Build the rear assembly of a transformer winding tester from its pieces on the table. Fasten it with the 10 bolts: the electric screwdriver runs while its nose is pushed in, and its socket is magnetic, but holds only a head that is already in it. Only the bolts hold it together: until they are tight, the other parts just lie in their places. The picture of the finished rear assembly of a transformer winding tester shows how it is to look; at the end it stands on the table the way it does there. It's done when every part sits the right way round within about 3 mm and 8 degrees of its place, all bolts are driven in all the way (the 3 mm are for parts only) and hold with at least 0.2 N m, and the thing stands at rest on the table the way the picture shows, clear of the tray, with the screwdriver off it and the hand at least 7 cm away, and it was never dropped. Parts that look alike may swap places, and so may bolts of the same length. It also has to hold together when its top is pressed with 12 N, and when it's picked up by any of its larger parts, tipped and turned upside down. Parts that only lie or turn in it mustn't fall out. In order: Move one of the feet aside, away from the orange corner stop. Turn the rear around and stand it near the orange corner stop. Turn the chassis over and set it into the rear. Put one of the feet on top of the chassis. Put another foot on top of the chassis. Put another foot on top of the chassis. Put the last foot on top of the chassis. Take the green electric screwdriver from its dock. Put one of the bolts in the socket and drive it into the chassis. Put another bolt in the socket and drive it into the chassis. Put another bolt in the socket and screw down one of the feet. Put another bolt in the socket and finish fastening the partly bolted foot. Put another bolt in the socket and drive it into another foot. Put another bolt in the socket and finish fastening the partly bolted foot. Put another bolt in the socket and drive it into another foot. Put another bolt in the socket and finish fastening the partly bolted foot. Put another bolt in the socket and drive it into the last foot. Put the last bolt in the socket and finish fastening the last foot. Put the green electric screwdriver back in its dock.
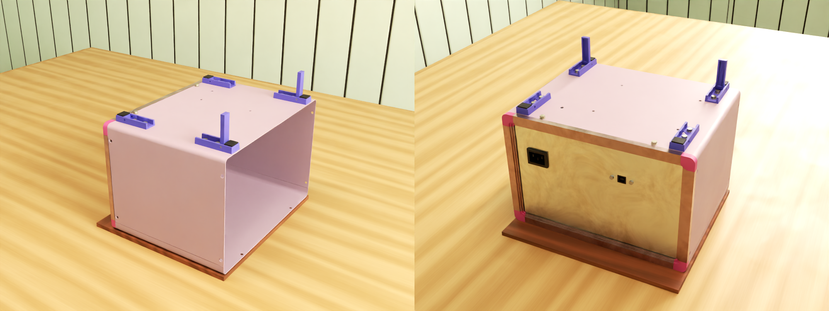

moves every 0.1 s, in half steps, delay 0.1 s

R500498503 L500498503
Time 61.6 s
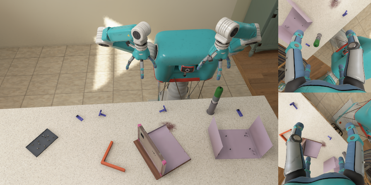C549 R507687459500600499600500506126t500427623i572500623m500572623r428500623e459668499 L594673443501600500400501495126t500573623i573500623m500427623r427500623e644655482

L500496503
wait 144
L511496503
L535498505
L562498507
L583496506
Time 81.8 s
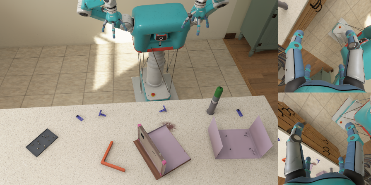C549 R465689549502600498600498502126t500427623i572500623m500572623r428500623e416672585 L586674531501600500400501499126t500573623i573500623m500427623r427500623e630655577

R503492492501496501500 L514498506500496500500 B488491455
R507488487503494503500 L522498509500494500500 B493490466
R510484485503492503500 L530498510500492500500 B497489477
R513488479501490501500 L530496510500490500500 B503488483
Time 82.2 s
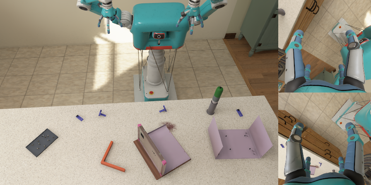C549 R458688558501600499600499496126t500427623i572500623m500572623r428500623e414670602 L580674533501600499400501504126t500573623i573500623m500427623r427500623e627655575

R513494485 L522496512 B508488479
L506498503 B514487478
R496498499 L494498497 B519486474
R490496507500502500500 L487498496500502500500 B525485468
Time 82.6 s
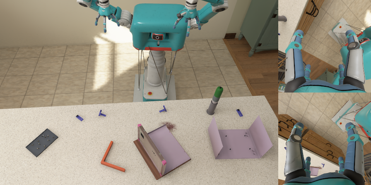C549 R452687560500600499599500489126t500427623i572500623m500572623r428500623e414667609 L573674527501600499401501511126t500573623i573500623m500427623r427500623e626655565

R487498513500504500500e496504515 L483498497500504500500 B529483462
R490504513499504499500 L477498497500504500500 B532482455
R493506510499504499500 L476496498500504500500 B536481450
R493506510497506500500 L475496500500506500500 B539479446
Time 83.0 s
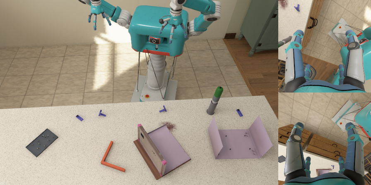C549 R439688567500600499595499469126t500427623i572500623m500572623r428500623e411669622 L549674510500600499405501531126t500573623i573500623m500427623r427500623e610655540

R493508507497506500500 L475498500500506500500 B540477442
R496504507 L480498505 B541475442
R494502506499502499500 L489496508 B542473445
R493500498500500500500 L494498503 B541472447
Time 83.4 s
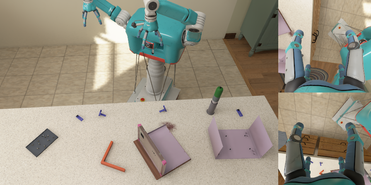C549 R425689578500600497584498446126t500427623i572500623m500572623r428500623e409671638 L516674497500600499416501554126t500573623i573500623m500427623r427500623e581655512

R494496500500498500500 B540470451
R496494499500496500500 L506496503500498500500 B536469459
R493492493501496501500 L510498499500494500500 B532467466
R493490493501494501500 L517496500500494500500 B527466475
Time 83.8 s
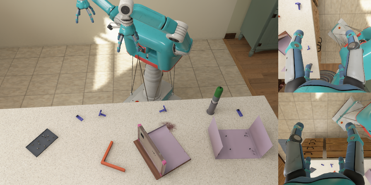C549 R413689587500600497573498431126t500427623i572500623m500572623r428500623e412672650 L488674489500600499428501569126t500573623i573500623m500427623r427500623e554655491

R492488489503492500500 L520496495500492500500 B522465485
R495486489503492500500 L524496493500492500500 B516463496
R496486482503492500500 L530496493499490501500 B509462507
R498492472500490500500e491490470 L535494494499490501500 B505461518
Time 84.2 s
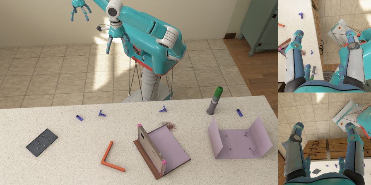C549 R407687588500600499570500428126t500427623i572500623m500572623r428500623e414669652 L477674485500600499431501572126t500573623i573500623m500427623r427500623e541654479

R502496465500490500500e482496464 L536494491500490500500 B506462525
R499498467500492500500 L528498489500492500500 B510462534
R499500462500490500500e488496467 L529500486500490500500 B514463551
R505498451500488500500 L543498484500488500500 B519464567
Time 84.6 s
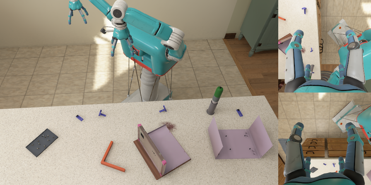C549 R404687576500600499576500435126t500427623i572500623m500572623r428500623e409667642 L484674480500600499424501565126t500573623i573500623m500427623r427500623e546654474

R509496444500488500500 L551496484500488500500 B524466578
R511496445500488500500e497490453 L547498482501488499500 B527468588
R513498454500488500500 L544498488501490499500e544502496 B531471597
R516498462499490501500 L541496494500492500500 B533474601
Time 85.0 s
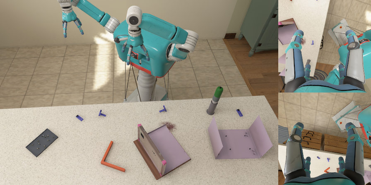C549 R402687539500600500590500456126t500427623i572500623m500572623r428500623e395665609 L503674466501600499411501545126t500573623i573500623m500427623r427500623e563655469

R519496471499494501500 L534496495500494500500 B535478604
R519496479500496500500 L528498495500494500500 B537481607
R519498485 L524498496 B539485608
R517498489 L521498496e517498509 B539488606
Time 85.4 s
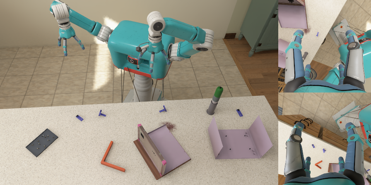C549 R409687498500600499598500481126t500427623i572500623m500572623r428500623e384663564 L526674454500600499402501519126t500573623i573500623m500427623r427500623e584655472

R514496497 L514496497 B538491602
R510496507 L507494499500502500500 B536494596
R507496513500504500500 L501496496500504500500 B534497590
R501498516500506500500 L497498491500506500500 B530499581
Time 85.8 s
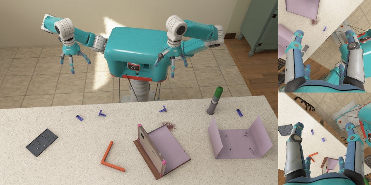C549 R422687465500600499600500503126t500427623i572500623m500572623r428500623e382662522 L546674447501600499400501498126t500573623i573500623m500427623r427500623e598655479

R494498520500508500500 L490498487500508500500 B525501566
R481496532499510499500 L476496487499510499500 B521503547
R470496538499514499500 L465496478499514499500 B515505529
R464498540500516500500 L458498474500516500500 B509506513
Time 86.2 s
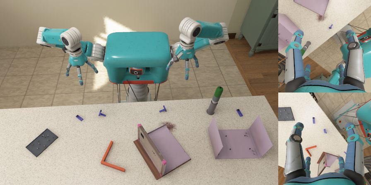C549 R432687447501600499599500513126t500427623i572500623m500572623r428500623e383663492 L557674443501600499401501487126t500573623i573500623m500427623r427500623e604655485

R463496545500514500500 L458496480500514500500
R470494541500512500500 L465494487500512500500
R480496525500508500500 L476496490500508500500
R491498508 L489500491
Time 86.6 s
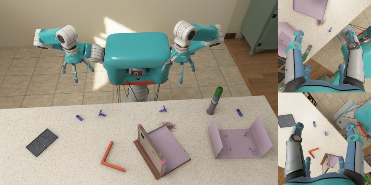C549 R426687453501600499600499504126t500427623i572500623m500572623r428500623e378667493 L550673437501600500400501496126t500573623i573500623m500427623r427500623e597655480

R496496504
R497496506500502500500
R501496504
R503498500500500500500
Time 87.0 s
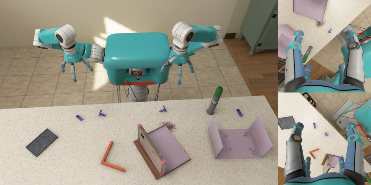C549 R425687454501600499600499503126t500427623i572500623m500572623r428500623e377668495 L549674436501600500400501497126t500573623i573500623m500427623r427500623e596655479

L501496501
hold
L500496503 B500500500
L499498501
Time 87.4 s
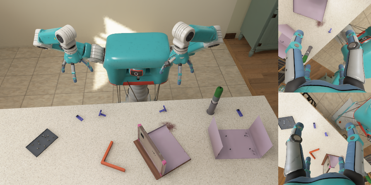C549 R425687453501600499600499503126t500427623i572500623m500572623r428500623e377668494 L549674436501600500400501497126t500573623i573500623m500427623r427500623e596655479

R500498500 L500500500
Re496494504 Le506492500
R500498503e494486506 Le510486502
Re491480508 L500498503e511480503
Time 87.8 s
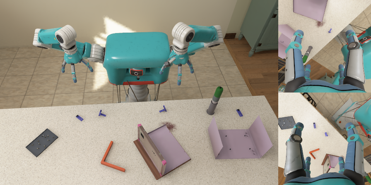C549 R425687453500600499600500503126t500427623i572500623m500572623r428500623e376667495 L549674436501600500400501497126t500573623i573500623m500427623r427500623e596654479

Re491478508 Le513478502
Re491474508 Le514474503
Re493472510 Le514472503
Re491470511 Le514470503
